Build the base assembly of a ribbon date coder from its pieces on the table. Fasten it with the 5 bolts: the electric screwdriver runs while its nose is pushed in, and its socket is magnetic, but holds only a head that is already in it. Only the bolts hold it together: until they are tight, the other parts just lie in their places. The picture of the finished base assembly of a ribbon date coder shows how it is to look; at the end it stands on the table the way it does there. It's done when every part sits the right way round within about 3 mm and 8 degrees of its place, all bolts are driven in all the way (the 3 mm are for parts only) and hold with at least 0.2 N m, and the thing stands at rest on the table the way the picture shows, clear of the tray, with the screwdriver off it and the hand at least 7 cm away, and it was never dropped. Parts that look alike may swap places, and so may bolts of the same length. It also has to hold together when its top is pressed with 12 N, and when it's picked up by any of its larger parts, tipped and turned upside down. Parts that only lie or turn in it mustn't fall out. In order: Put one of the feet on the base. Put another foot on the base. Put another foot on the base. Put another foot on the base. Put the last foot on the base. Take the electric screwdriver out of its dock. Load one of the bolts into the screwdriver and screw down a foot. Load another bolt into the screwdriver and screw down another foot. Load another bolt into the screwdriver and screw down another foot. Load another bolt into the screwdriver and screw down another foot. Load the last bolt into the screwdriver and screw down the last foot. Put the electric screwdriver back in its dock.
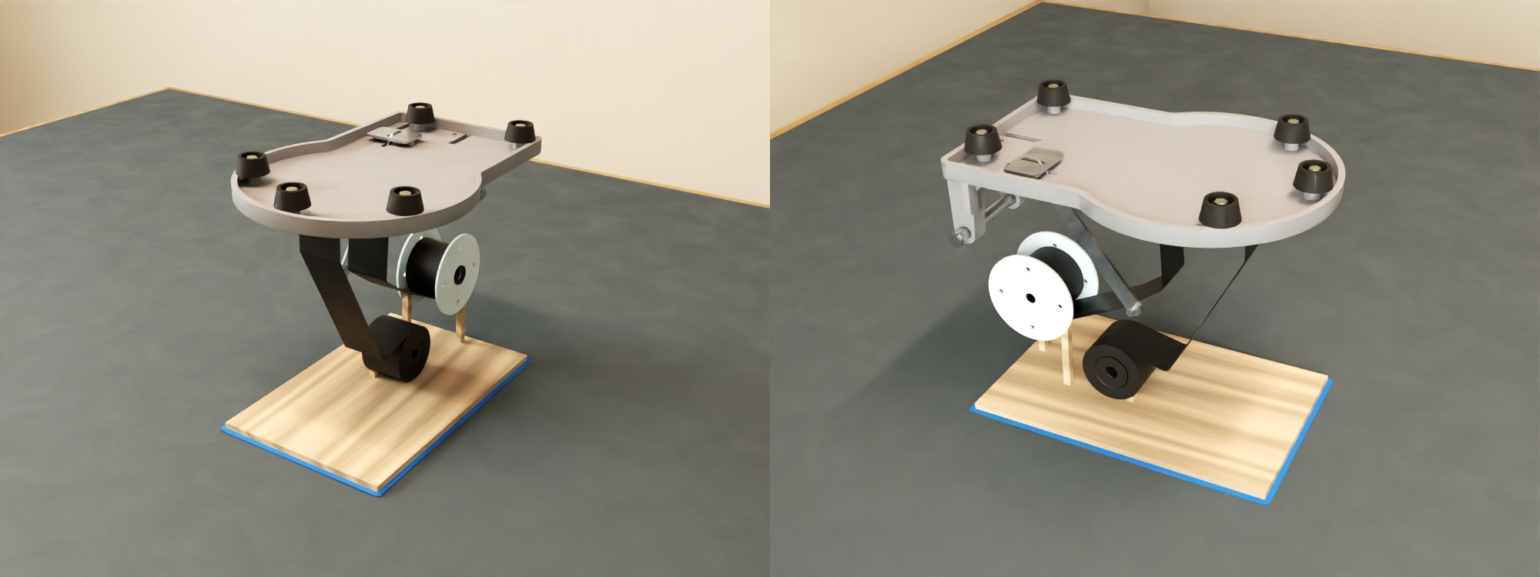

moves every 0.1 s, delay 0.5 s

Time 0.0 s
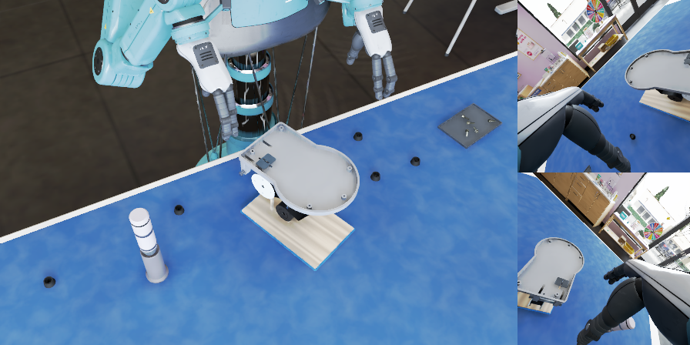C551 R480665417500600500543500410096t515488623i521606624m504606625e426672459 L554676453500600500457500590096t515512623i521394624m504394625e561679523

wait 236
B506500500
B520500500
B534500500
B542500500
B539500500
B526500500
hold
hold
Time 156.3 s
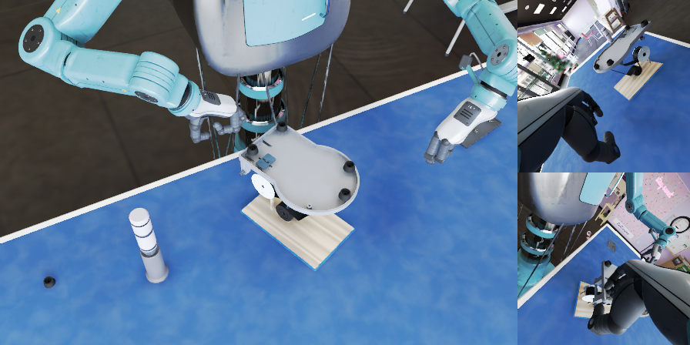C551 R476689423500600500595500532020t517522606i517571608m506544574e397654452 L591698418500600500576500565021t517478606i517428608m506457574e610655502

R465515488500519501500
R466516487500519501500
R466516486500519501500
R466515485499519500500
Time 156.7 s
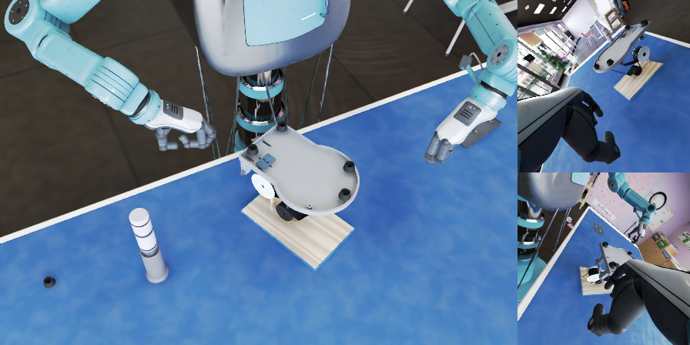C551 R461694419501600500600499504021t517522606i517572608m506544574e389651466 L591698418500600500576500565021t517478606i517428608m506457574e610655502

R466514486499519500500t500499500
R467515485500519501500
R468517483500519501500
R468518482500519501500
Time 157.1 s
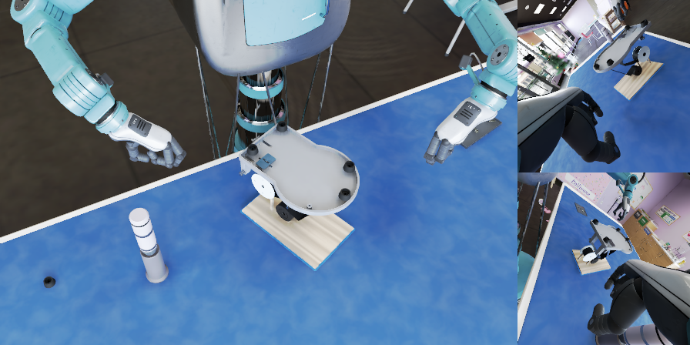C551 R446700413500600500597500476021t517522606i517572608m506544574e388652478 L591698418500600500576500565021t517478606i517428608m506457574e610655502

R467517481499519500500
R467517481499519500500
R467518481500519501500
R468519480500519501500
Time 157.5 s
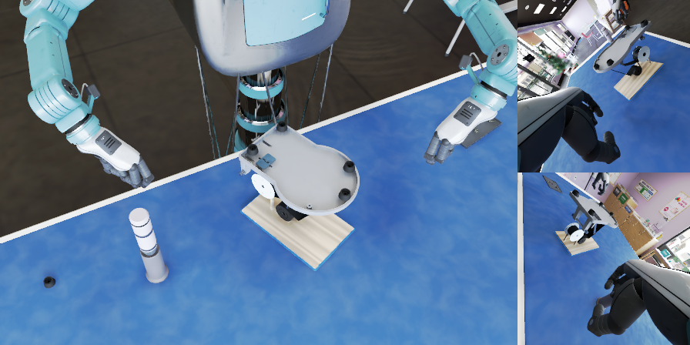C551 R433706408501600500588499453021t517522606i517572608m506544574e390655485 L591698418500600500576500565021t517478606i517428608m506457574e610655502

R468520479500519501500
R469520478500519501500
R470520478499519500500
R471520477499519500500
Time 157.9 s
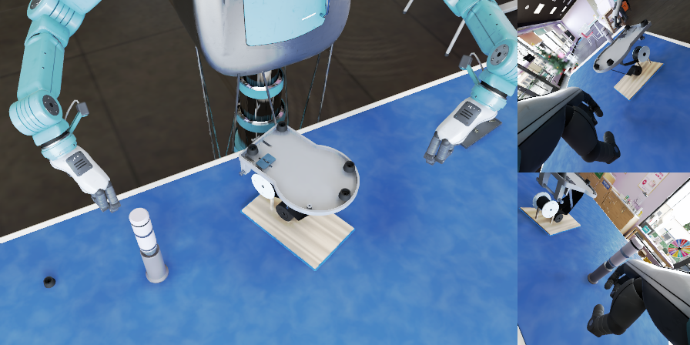C551 R417714400501600500570499428022t517521606i517572608m506544574e392658485 L591698418500600500576500565021t517478606i517428608m506457574e610655502

R472520476500519501500
R475519474500518501500
R479518472500516501500
R488514475499511501500
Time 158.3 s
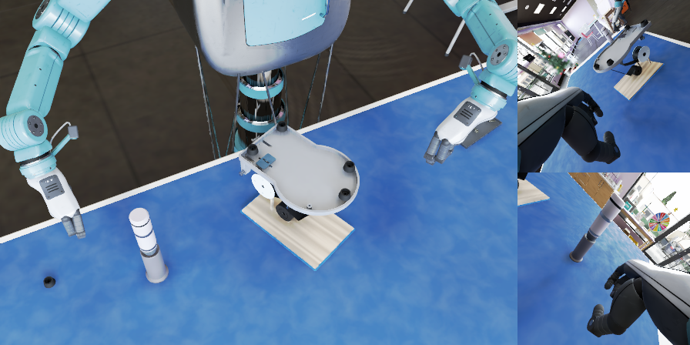C551 R405721392500600501550500413022t517521606i517572608m506544574e395661480 L591698418500600500576500565021t517478606i517428608m506457574e610655502

R496508480499506501500
R500503488
R501500495500501501500
R500500499
